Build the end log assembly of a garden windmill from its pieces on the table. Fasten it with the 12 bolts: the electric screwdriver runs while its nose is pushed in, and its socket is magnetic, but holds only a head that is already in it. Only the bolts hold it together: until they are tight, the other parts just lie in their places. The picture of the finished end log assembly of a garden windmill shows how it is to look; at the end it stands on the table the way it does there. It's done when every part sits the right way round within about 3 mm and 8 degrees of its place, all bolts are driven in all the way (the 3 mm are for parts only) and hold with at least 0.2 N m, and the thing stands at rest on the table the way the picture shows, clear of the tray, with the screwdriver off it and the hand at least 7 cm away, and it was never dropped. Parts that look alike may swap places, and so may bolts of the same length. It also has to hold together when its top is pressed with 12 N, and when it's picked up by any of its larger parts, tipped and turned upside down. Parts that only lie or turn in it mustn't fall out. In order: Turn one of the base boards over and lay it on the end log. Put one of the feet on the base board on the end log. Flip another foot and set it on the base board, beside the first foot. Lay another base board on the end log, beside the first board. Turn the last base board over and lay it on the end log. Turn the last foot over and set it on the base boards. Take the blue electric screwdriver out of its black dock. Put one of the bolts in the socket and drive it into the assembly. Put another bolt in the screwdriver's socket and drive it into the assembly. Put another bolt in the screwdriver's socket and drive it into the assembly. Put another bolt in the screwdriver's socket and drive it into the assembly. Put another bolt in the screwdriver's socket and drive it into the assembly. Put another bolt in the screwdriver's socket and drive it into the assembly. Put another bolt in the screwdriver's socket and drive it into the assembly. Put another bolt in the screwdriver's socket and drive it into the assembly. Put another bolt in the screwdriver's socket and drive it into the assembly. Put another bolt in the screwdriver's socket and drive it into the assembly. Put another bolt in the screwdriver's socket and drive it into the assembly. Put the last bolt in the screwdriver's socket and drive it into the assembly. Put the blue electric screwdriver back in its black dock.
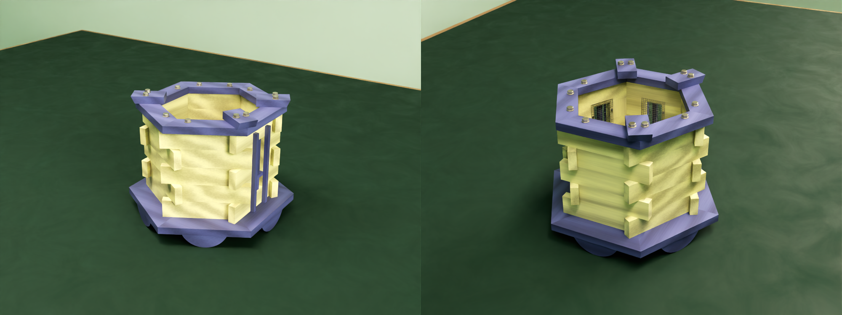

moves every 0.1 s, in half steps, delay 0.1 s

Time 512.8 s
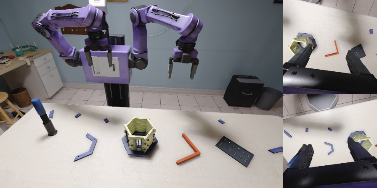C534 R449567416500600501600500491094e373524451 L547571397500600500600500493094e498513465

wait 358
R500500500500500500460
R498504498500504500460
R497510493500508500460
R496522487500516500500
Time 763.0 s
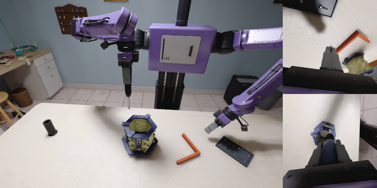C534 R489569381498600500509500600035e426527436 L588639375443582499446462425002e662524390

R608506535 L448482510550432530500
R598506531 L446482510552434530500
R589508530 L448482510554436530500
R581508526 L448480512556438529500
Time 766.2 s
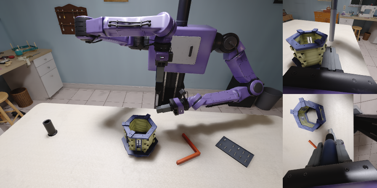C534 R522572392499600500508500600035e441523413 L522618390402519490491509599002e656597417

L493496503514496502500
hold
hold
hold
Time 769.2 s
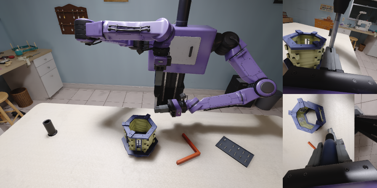C534 R520577392499600499508501600035e440525414 L520618391401506489489500599002e653586398

hold
hold
hold
hold
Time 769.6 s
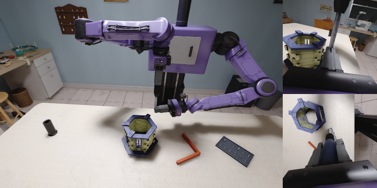C534 R520576392499600499508501600035e439525414 L520618391401506490490500599002e652586397

hold
hold
hold
hold
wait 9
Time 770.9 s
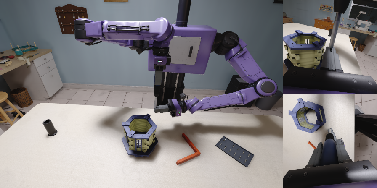C534 R520576392499600499508501600035e439525414 L520618391401506490490500599002e652586397

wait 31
L500498500500498502515
L500498500500498502509
R502498502
R502496502 L502498500500500500500
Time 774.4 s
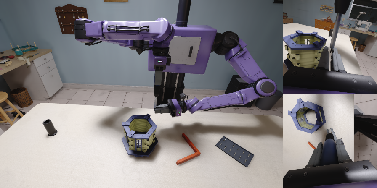C534 R520577392499600500508500600035e439525414 L520618391401506489489500599011e652587398

R502492502
R502486502 L508500501
R500476500 L518500501
R498470490 L533502499494500499500
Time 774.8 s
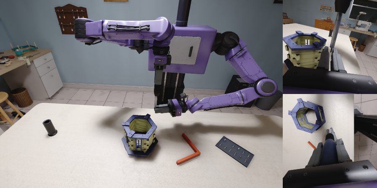C534 R521576393499600500508500600035e440525414 L521618391401506489489500599011e653586398

R494468475 L545500499484500498500
R489480452 L551506496464502495500
R483496427 L554508492447504490500
R481510412 L550512487431506487500
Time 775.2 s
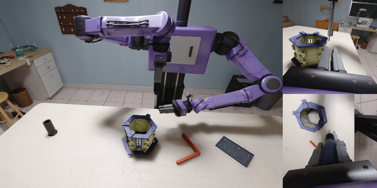C534 R519571388499600501508500600035e440523414 L528618390401506489490512599011e657582398

R478518406500500500500 L549514483423508484500
R484522419 L547514483420510484500
R489524440 L551516483418510481500
R495522465 L551514483418510481500
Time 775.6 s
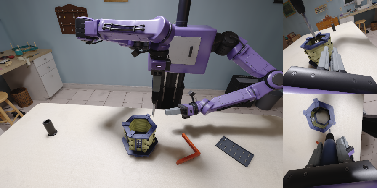C534 R516575373499600501508499600035e442523412 L536620388401511489497553585011e663577399

R496516483 L549514485418512481500
R499508494 L549514483418514481500
L549514483418516479500
L551516482418516479500
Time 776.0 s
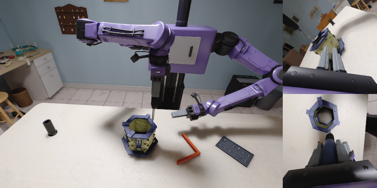C534 R516577370499600501508500600035e443524411 L544622385402516490509586551011e668572402

L551516483420518478500
L549518483420520478500
R500498502 L547516481421522476500
L548516479421524476500
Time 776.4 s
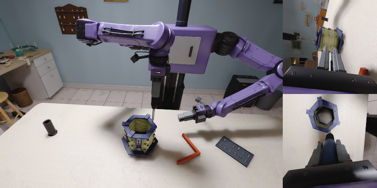C534 R516578370499600501508500600035e443525411 L553625382403524490524597505011e672566404

L550514479421526476500
L549516481423528476500
L551516483423528474500
L551518483425532474500
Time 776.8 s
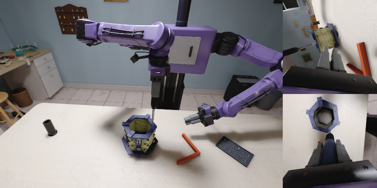C534 R516578370499600501508500600035e443525411 L561627379406534491534584459011e675561406

L553518482425534472503
L553518482427538473500
L551518482427538473500
L549518481429542473496
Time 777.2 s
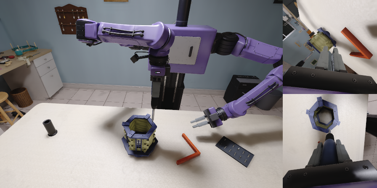C534 R516578370499600501508500600035e443525411 L569630376411544493533553422014e677555407

L549518481430544471500
L552516480432546469500
L553516482434548470500
L553516482436552470500
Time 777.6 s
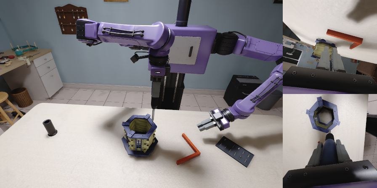C534 R516578370499600501508500600035e443525411 L578633373417556494515512402010e679550408

L553520482438556468500
L555520482440558469503
L556520480442560469500
L556518480444562469496
